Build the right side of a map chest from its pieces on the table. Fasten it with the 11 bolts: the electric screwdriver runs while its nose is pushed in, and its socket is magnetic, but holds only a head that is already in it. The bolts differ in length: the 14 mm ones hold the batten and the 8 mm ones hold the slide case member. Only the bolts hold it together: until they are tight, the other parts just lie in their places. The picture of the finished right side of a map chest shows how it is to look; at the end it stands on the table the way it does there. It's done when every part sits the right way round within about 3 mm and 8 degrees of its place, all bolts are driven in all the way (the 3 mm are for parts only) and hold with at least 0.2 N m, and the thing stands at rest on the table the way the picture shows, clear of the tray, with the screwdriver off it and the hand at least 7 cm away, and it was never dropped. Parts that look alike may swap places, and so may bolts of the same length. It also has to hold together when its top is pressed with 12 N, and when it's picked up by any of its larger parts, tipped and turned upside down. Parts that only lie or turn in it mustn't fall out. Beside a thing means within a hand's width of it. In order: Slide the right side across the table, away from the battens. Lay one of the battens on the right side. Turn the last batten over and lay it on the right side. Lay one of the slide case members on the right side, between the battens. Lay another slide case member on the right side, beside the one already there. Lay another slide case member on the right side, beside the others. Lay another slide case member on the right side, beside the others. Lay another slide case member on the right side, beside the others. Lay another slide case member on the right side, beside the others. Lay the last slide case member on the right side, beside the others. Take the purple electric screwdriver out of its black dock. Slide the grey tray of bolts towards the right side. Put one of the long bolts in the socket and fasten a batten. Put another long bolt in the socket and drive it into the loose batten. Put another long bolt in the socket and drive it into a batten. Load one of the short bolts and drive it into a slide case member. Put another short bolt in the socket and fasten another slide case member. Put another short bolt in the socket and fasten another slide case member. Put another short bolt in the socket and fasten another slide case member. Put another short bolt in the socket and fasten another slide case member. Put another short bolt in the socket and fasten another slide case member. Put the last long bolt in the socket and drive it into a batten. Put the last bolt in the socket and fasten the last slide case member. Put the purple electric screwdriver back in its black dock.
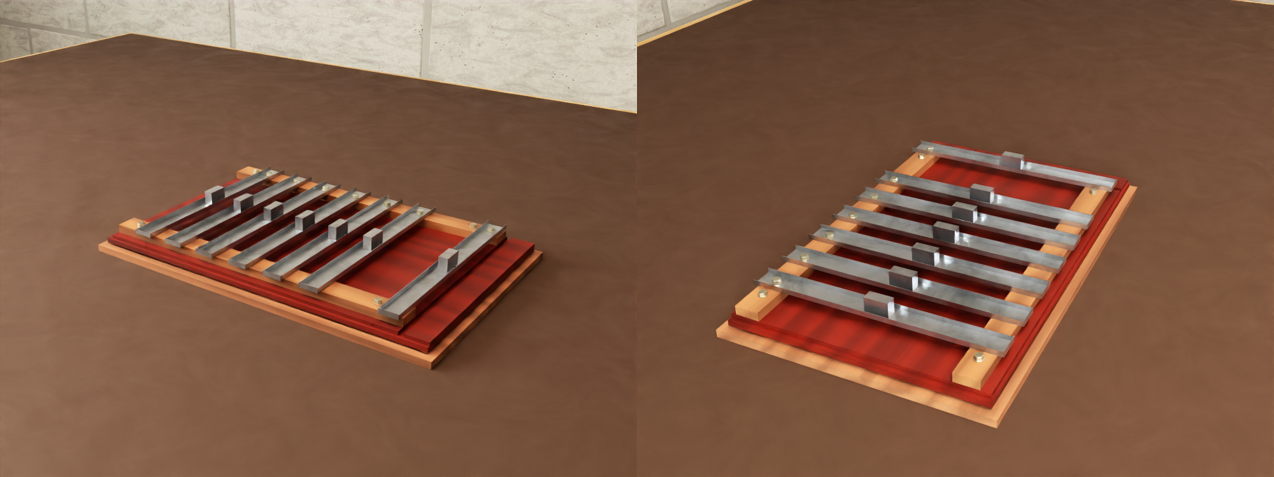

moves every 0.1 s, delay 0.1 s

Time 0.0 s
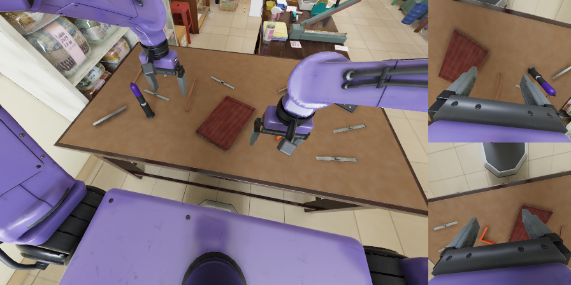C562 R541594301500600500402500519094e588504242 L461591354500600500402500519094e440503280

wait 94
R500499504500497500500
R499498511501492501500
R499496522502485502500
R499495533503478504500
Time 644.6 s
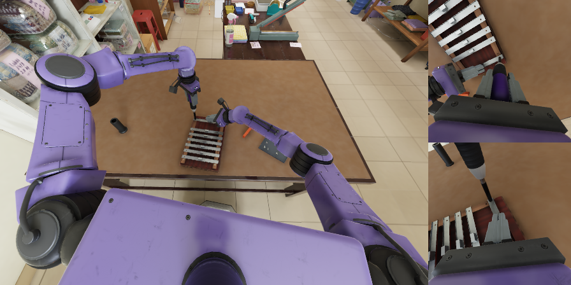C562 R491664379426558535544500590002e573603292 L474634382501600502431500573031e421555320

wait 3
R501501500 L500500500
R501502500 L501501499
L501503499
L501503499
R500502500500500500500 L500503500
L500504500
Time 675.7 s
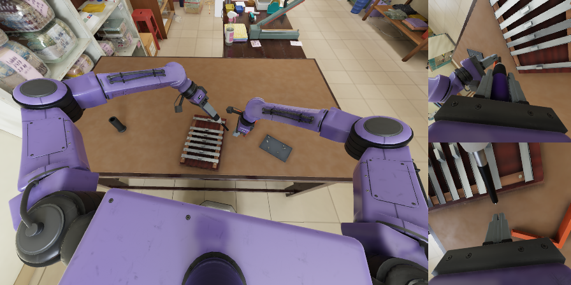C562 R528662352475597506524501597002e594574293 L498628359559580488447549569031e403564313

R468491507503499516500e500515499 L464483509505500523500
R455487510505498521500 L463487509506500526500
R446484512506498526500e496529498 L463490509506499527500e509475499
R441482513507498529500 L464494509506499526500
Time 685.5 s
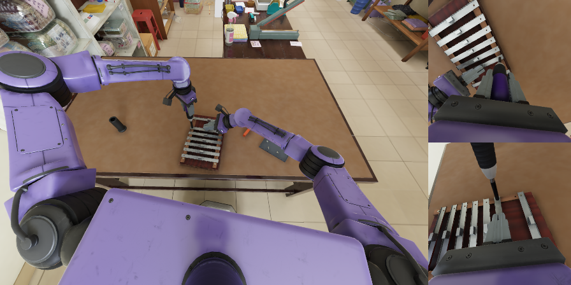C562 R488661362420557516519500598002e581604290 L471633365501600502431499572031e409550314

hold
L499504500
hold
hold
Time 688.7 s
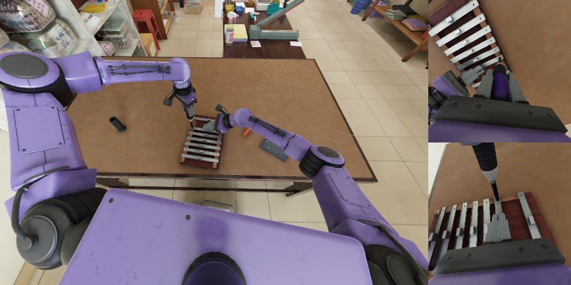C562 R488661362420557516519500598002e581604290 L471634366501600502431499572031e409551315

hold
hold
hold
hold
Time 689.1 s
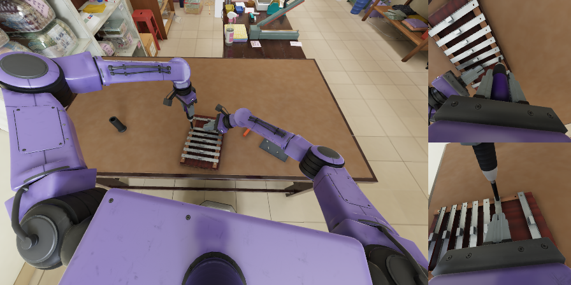C562 R488661362420557516519500598002e581604290 L471634366501600502431499572031e409551315

hold
hold
L500504501
R500505501 L500502501
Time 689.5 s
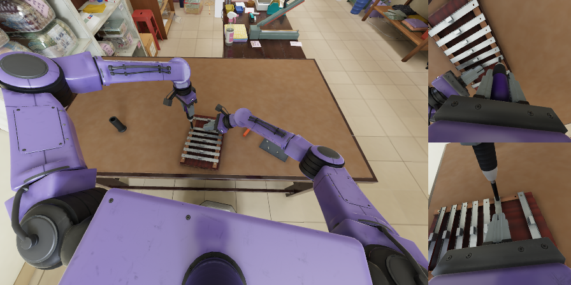C562 R488661362420557516519500598002e581604290 L471634366501600502431499572031e409551315

L500500501
L500499500
R501506500 L500497500
L500496500
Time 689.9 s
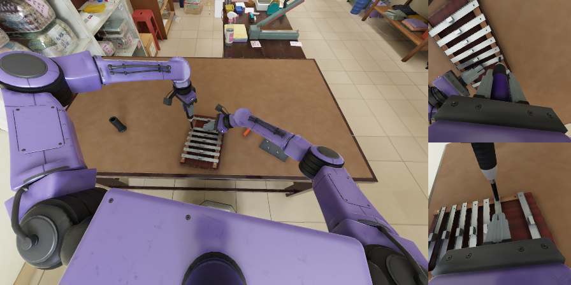C562 R488661363419557516519500598002e580604290 L471633366501600502431499572031e409550315

L500493501
L500489500
L500487500
hold
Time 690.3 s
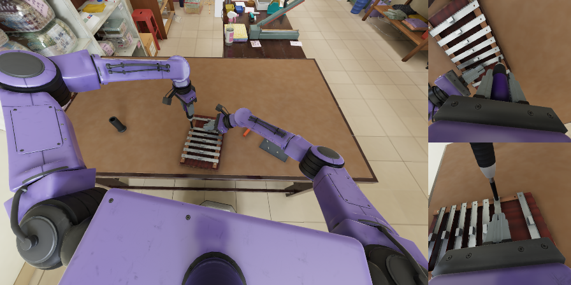C562 R488661362419557516519500598002e581604290 L471631365501600502431499572031e409549314

hold
hold
hold
hold
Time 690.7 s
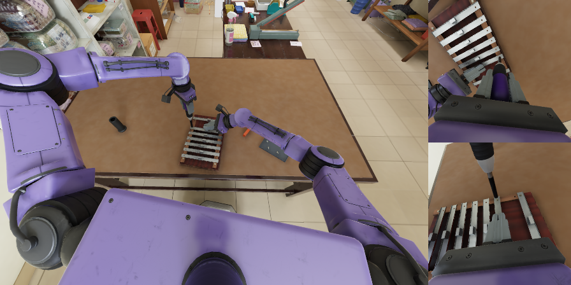C562 R488661362419557516519500598002e581604290 L471630365501600502431499572031e409549314

hold
hold
hold
R500504499 L500496501
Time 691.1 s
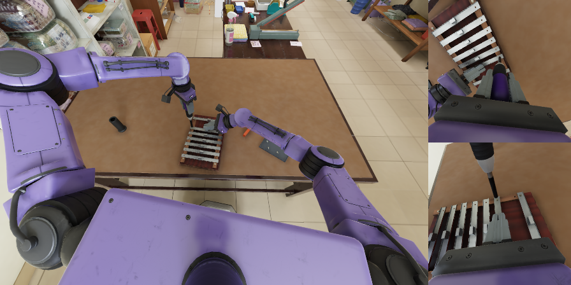C562 R488661363419557516519500598002e581604290 L471629365501600502431499572031e409549314

R500501499 L500489500
R501495499 L500485500
R502487499501499499500 L500487500
R504480499504496498500 Le498501499
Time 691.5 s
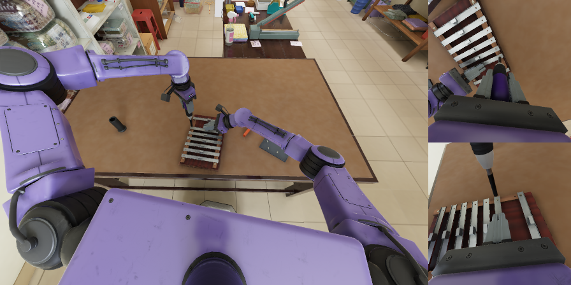C562 R488661362420557516519500598002e581604290 L471627365501600502431499572031e408547313

R508478498510491495500
R513482496516485492500
R519488494523478489500
R524494491528473487507e516494496
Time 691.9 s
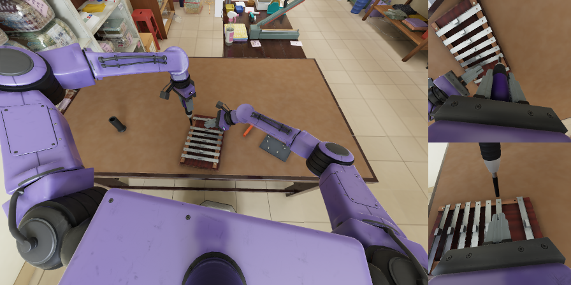C562 R490654362421560515511491599002e585599291 L471625365501600502431499572031e408547312

R528499489531468485500
R529501488532465485500
R529502488531463485500e514497495
R529502489530462486500
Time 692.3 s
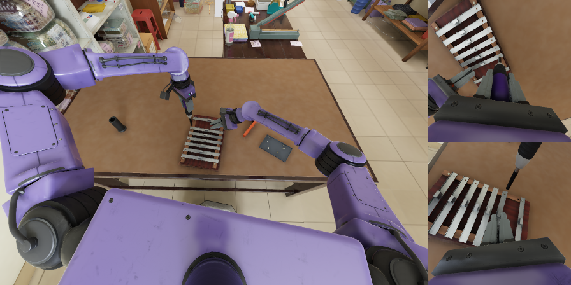C562 R498654358427567511476460589008e590597289 L471626365501600502431499572031e408548312

R529502489530461486500
R530502489529460487500e512498494
R530502488528459488500
R530503489526458489500
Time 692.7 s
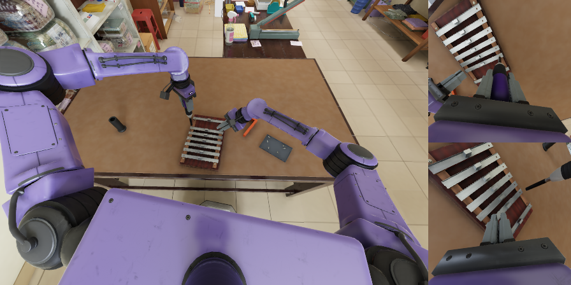C562 R508654355435576505437442552008e595596287 L471625365501600502431499572031e408547312

R530503489525457489500e509499495
R530503489524456490500
R530503489523456491500
R530503490522455491500e508500495
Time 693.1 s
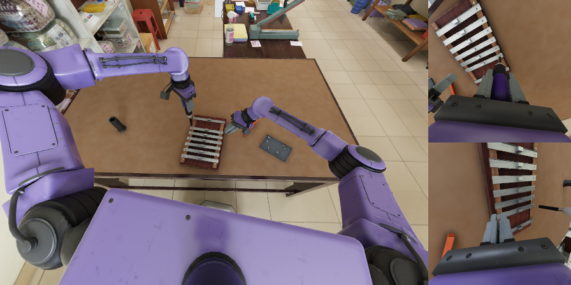C562 R518655351444583500417444499008e598596285 L471626365501600502431499572031e408548312

R529502489520454492500
R529502489519453493500
R531502489518453494500e507499495
R531502490517452495500
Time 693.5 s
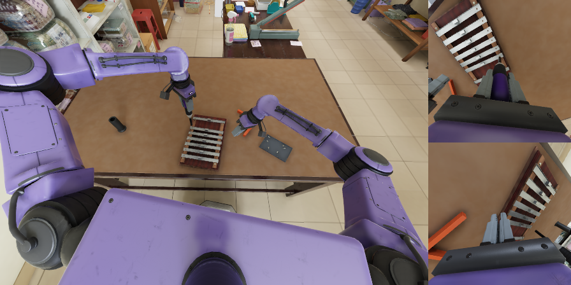C562 R527656348453588494427457446008e601595284 L471625365501600502431499572031e408547312

R531503490515452495500e505501495
R531503490514451496500
R531503490513451497500e505502496
R532502489511450498500
